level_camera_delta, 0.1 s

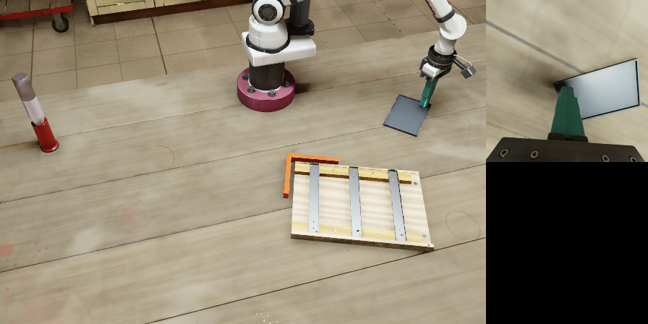R 518 886 1035, 0 100 0, -79 0 -61, 0. Camera 1668, 0 74 67, 100 0 0

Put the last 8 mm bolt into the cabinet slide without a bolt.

R498501498500500500500
